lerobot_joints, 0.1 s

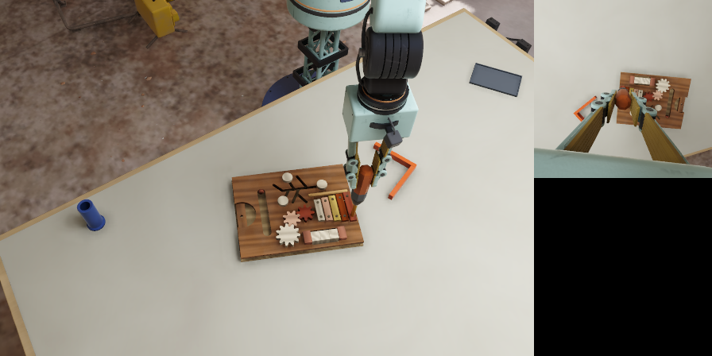R joints 34 50 100 1 27 -8, 715 -451 222, 6 -2 -100, -46 -89 -1, 33. Torso joints 295. Base. Camera 1098 -937 1103, -47 29 -83, 54 84 -1
{"j1.pos": 33.6, "j2.pos": 50.2, "j3.pos": 99.7, "j4.pos": 1.5, "j5.pos": 27.1, "j6.pos": -8.0, "grip.pos": 19, "t1.pos": 295.0, "forward.pos": 0.0, "left.pos": 0.0, "turn_left.pos": 0.0}

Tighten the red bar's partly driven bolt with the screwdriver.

{"j1.pos": 33.5, "j2.pos": 50.4, "j3.pos": 99.8, "j4.pos": 0.9, "j5.pos": 26.9, "j6.pos": -7.4, "grip.pos": 0, "t1.pos": 294.9, "forward.pos": 0.0, "left.pos": 0.0, "turn_left.pos": 0.0}
